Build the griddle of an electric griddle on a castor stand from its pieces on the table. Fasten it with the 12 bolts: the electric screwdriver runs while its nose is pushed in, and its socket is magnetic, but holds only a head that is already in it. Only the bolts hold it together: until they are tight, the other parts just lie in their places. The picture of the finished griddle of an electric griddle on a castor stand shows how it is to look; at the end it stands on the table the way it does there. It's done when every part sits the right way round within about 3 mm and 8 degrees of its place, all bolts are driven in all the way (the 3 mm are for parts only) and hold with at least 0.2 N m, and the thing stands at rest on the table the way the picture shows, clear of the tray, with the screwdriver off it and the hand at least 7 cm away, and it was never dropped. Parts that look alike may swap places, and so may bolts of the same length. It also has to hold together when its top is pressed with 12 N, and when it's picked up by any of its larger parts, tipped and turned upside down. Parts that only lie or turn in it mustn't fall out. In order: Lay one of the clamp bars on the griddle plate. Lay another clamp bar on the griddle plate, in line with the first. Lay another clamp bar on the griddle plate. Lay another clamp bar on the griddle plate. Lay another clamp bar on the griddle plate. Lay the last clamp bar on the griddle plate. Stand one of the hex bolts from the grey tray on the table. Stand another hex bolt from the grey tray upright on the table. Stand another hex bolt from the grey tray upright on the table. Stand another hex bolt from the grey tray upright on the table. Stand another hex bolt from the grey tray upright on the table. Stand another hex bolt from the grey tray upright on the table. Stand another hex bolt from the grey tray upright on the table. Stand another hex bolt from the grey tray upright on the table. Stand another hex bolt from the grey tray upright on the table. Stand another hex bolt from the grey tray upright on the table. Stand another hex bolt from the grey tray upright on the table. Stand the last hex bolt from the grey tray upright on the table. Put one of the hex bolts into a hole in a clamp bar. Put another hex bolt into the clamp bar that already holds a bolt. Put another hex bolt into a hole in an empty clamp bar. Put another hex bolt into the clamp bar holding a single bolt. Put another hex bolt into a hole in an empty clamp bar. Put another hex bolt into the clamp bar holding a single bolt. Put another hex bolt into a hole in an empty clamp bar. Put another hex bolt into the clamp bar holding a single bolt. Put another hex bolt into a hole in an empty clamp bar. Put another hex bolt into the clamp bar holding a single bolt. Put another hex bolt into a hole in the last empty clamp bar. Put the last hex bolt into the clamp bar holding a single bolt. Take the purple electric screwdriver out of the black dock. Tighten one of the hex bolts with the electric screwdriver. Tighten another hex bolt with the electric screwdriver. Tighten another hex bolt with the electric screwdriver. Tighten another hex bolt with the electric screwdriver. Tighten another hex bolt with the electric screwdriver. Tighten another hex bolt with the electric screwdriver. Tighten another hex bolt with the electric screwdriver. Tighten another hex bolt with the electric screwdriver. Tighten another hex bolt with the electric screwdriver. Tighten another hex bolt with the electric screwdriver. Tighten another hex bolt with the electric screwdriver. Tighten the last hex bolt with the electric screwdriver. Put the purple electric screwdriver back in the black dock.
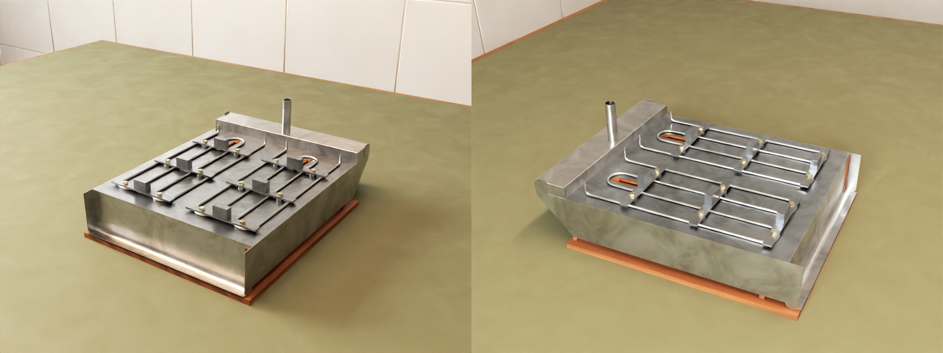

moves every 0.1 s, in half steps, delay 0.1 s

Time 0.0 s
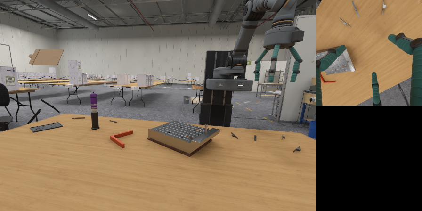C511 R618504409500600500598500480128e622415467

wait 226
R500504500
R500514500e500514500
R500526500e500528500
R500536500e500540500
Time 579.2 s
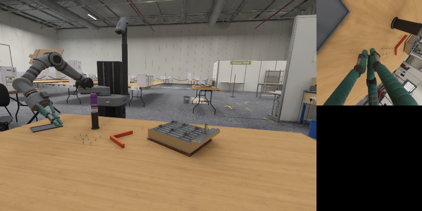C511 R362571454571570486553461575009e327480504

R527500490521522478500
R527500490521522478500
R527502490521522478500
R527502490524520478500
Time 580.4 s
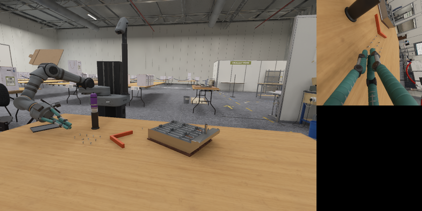C511 R380571447591537483539409514010e327498494

R523502492523512480500
R520502493520508483500
R514504495517506488500
R510512497509504492500
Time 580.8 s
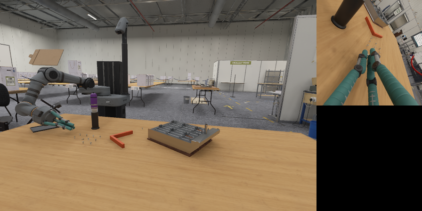C511 R384572445594528482528404497010e328504492

R506520499
R503524500
R500520500
R500516500502500501500
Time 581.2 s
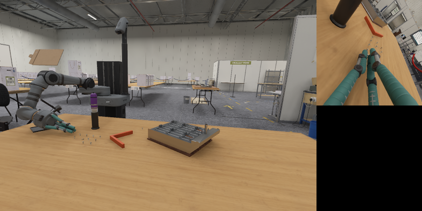C511 R385576445595526482526403496010e328509491

R498510499
hold
R500502500
hold
hold
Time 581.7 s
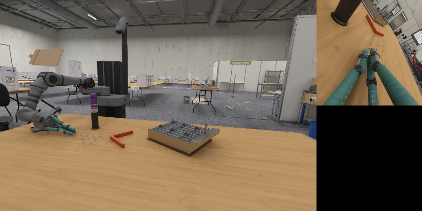C511 R385578445595527482526404495010e328510491

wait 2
R500502500
hold
R500502500
R500502500
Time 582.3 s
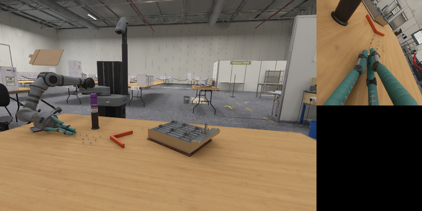C511 R385578445595527482526404495010e328511490

R500504500
hold
R500500500
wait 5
R500500500500500500504
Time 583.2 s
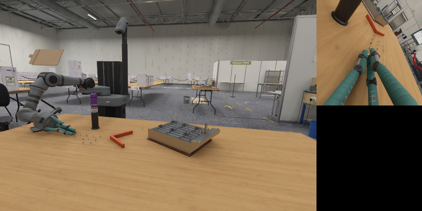C511 R385578445595527482526404495010e328511490

hold
hold
hold
R498500499
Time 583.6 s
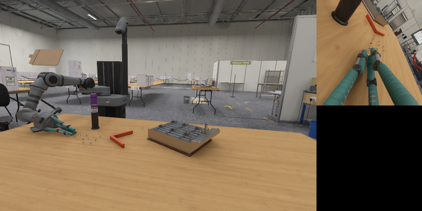C511 R385578445595527482526404495014e328511490

R496498499
R492496501
R486494502
R485490504500500500520
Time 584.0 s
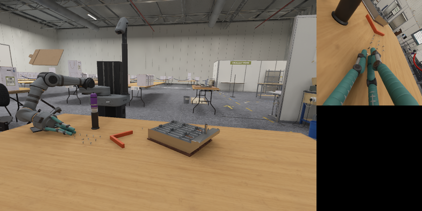C511 R383578445595527482526404495014e326510491

R485484504
R488482503
R492484501
R496490499
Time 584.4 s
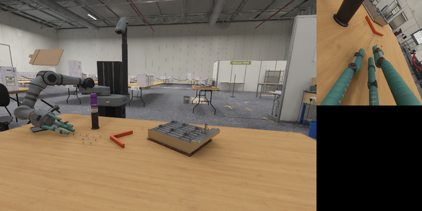C511 R380574446595527482526404495034e325508492

hold
hold
hold
hold
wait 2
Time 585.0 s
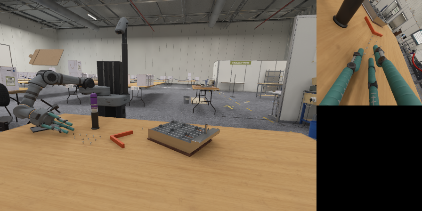C511 R380574446595527482526404495034e325508492

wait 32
R500494500
R500482500
R500466500e500464500
R499452502e498450499
R502448501e497446498
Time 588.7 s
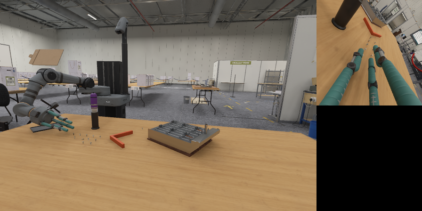C511 R380568446595527482526404495034e325500493

R502452501e497450498
R500458500e498456496
R498472499
hold
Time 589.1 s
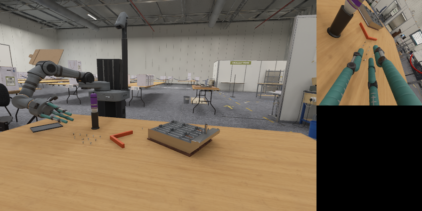C511 R380558446595527482526404495034e325492493

hold
hold
hold
R500498500
hold
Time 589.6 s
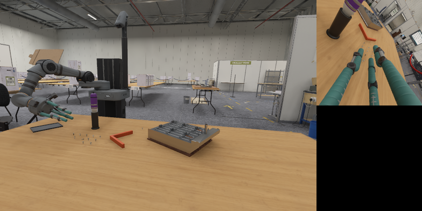C511 R380557446595527482526404495034e325492493

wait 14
R500498500
R500490500
R500480500
R500466500
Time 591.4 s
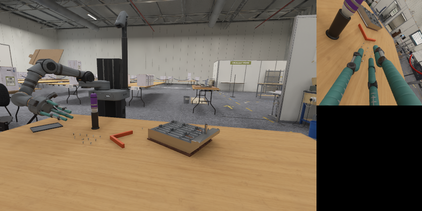C511 R380556446595527482526404495034e325491493

R500458500
R500464500
R500476500
R500488500
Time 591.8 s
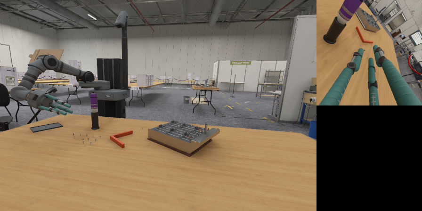C511 R380548446595527482526404495034e326484495

hold
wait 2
B500501500
B500505500
B500513500
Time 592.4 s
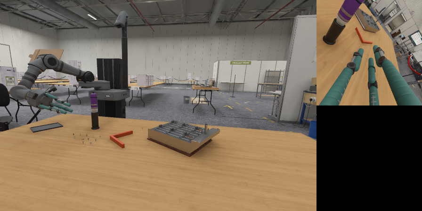C511 R380547446595526482526404495034e327484495

B500523500
B500533500
B500541500
B501547500
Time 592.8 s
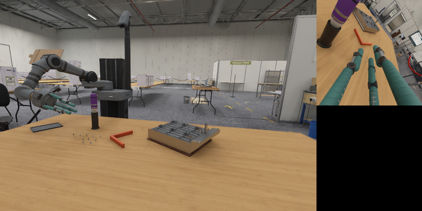C511 R391547444595526482526404495034e340484493

B501553500
B500559501
B500563501
B501566500
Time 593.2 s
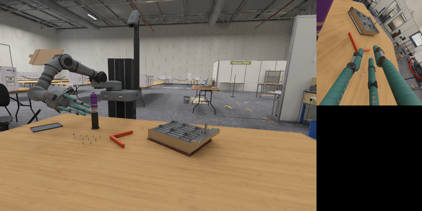C511 R415547439595526482526404495034e365484488

B501568500
B500568500
B501568500
B501565500
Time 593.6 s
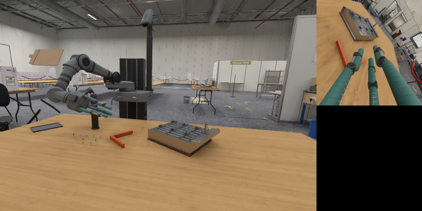C511 R445547433595527482526404495034e395484482

B500562500
B500558501
B501552501
B501545500
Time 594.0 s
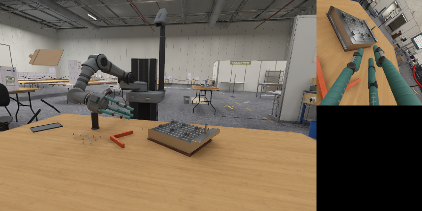C511 R472547428595527482526404495034e420484477

B500538500
B500531500
B500522500
B500513500
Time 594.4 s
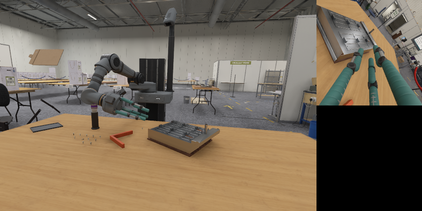C511 R488547425595527482526404495034e434484474

hold
hold
hold
hold
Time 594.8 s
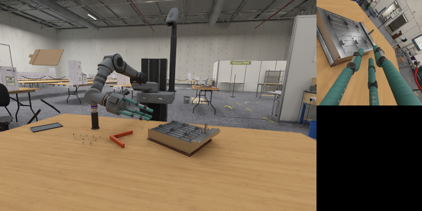C511 R489547425595526482526404495034e435484474

hold
hold
hold
hold
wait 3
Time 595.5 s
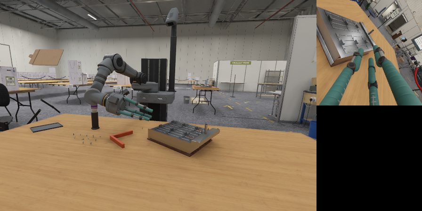C511 R489547425595526482526404495034e435484474

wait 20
B500499500
B500491500
B500478500
B500464500
B500452500
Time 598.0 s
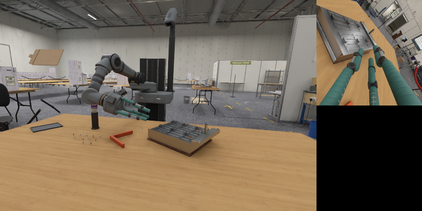C511 R481547426595527482526404495034e427484475

B499444500
B499441500
B500442499
B499447499
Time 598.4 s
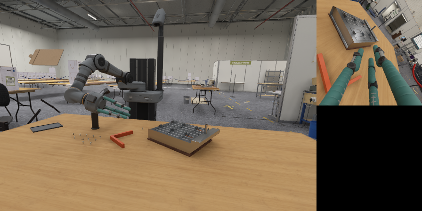C511 R455547431595526482526404495034e402484480

B499455500
B500466500
B500479500
hold
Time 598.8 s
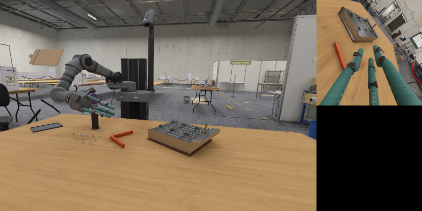C511 R439547434595526482526403495034e386484483

hold
hold
hold
hold
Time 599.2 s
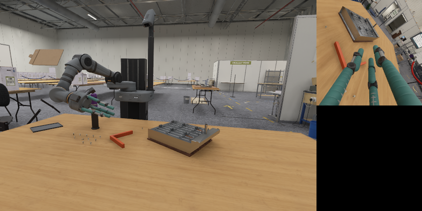C511 R441547434595527482526404495034e386484483

hold
hold
hold
hold
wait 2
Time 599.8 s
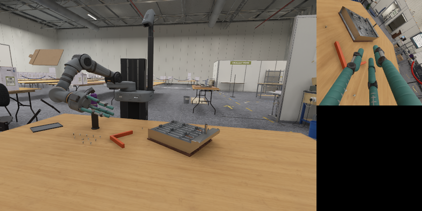C511 R440547434595526482526404495034e386484483

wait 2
R503502502499500502500
R505504506498498506500
R509506512493498512500
R515508516491496518500
R523512522489494524500
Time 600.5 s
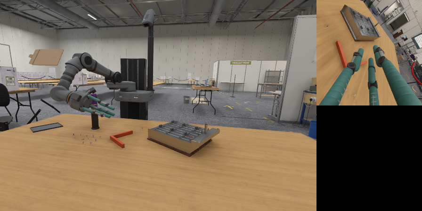C511 R441548436593532482532405499034e389478485

R527516528487492528500
R527518530486488532500
R527518530485488534500
R527518530486486532500
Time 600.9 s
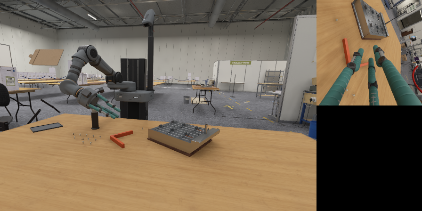C511 R447552442585550484552415511034e398466488

R527518530488486533500
R528518529488484533500
R530518530490482533500
R529520532490482533500
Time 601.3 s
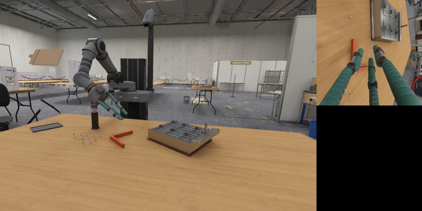C511 R454556449572568486569432525034e410457493

R529520532490482533500
R529518532492482531500
R530518530493482532500
R530520530493480532500
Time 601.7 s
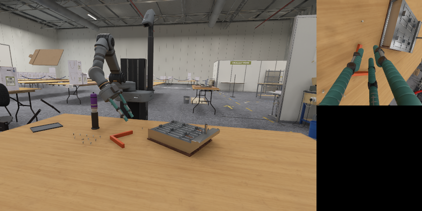C511 R460560456555583489579452539034e423450498

R532520531496478532500
R530520533496478532500
R530520530496478532500
R530520530499478532500
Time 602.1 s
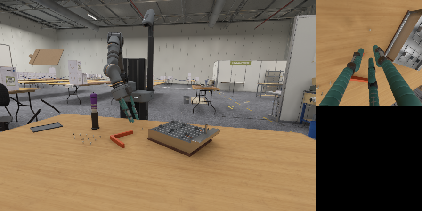C511 R467565463535593493580474554034e438447502

R530520530502478531500
R530520530503478530500
R527520530501478528500
R521518526501482526500
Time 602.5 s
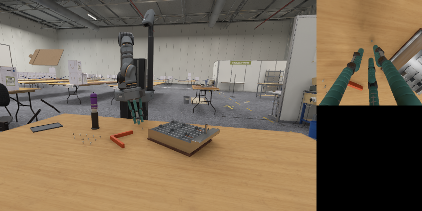C511 R474569469515599498573491567034e454448503

R516514519502486521500
R510512513502490514500
R507512510503494510500
R504508505
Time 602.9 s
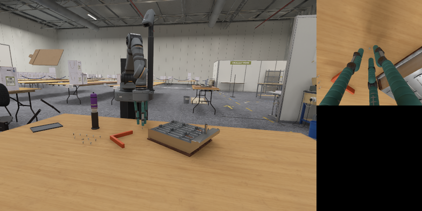C511 R477572473502600499567499574034e461449503

R502506501
hold
hold
hold
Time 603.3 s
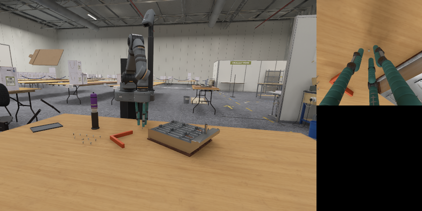C511 R477573473500600500567500575034e463450503

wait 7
R500500500500500500481
R500504500
R501508498499500502500
R500510497
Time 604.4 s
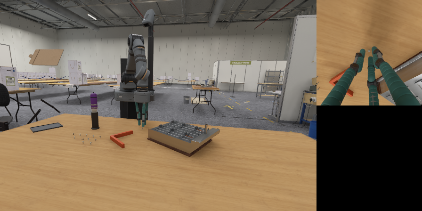C511 R477574473500600500567500575014e464451502

R500510497500500503500
R498512499
R500516500499500502500
R500514500
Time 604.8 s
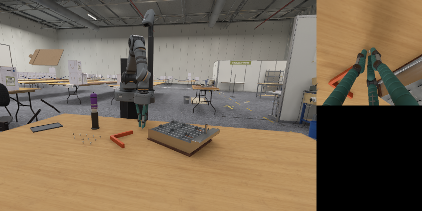C511 R477577473498600500567501575015e465452500

R502510501
R500506500
hold
hold
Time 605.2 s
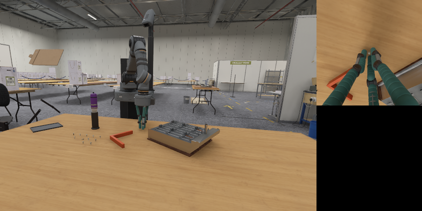C511 R477578473498600500567502575015e466453500

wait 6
R500500500500500500485
hold
hold
hold
hold
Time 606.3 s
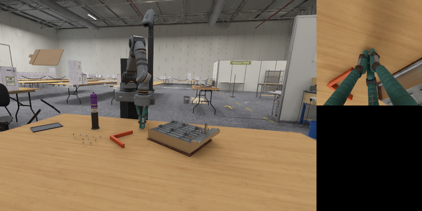C511 R477578473498600500567502575006e466453500

hold
hold
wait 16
R500498500
R500492500
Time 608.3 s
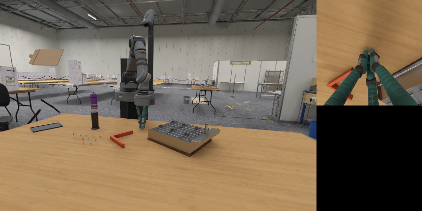C511 R477578473498600500567502575006e466453500

R500484500
R500476500
R502470497
R508468496
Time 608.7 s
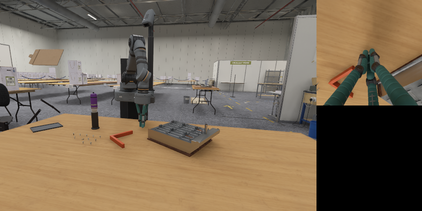C511 R477574473498600499567502574006e464450503

R520470490
R536474479
R552474467
R567470458
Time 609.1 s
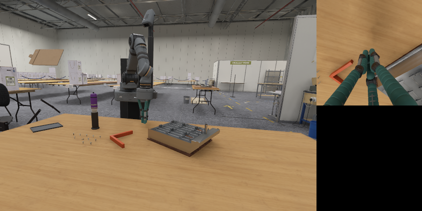C511 R483567470498600500567501574006e467450504

R579464454
R583462452
R584462451
R583462450
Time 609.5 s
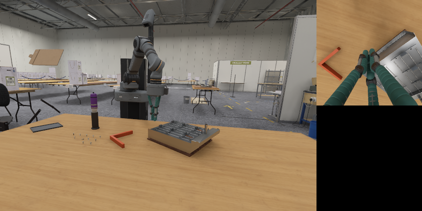C511 R500559460498600500567501575006e476456501

R575466454
R563472462
R547480470
R530488480
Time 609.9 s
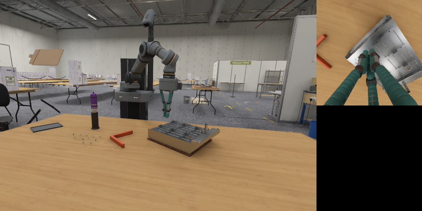C511 R516552451498600500567501575006e485465497

R517494488
hold
hold
hold
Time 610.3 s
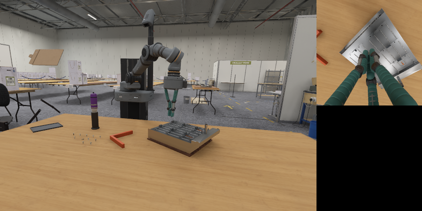C511 R519551448498600500566501575006e486467496

hold
B500502500
B500511500
B500526500
